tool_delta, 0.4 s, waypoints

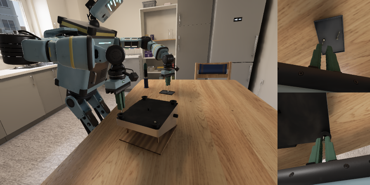R -89 244 528, 0 100 0, -43 1 -90, 8. L 225 347 1135, 0 100 0, -85 0 -53, 12. Base. Camera 419, -2 34 94, 100 7 0

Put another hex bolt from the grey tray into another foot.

R499501503499500500492 L500500500 B500500500
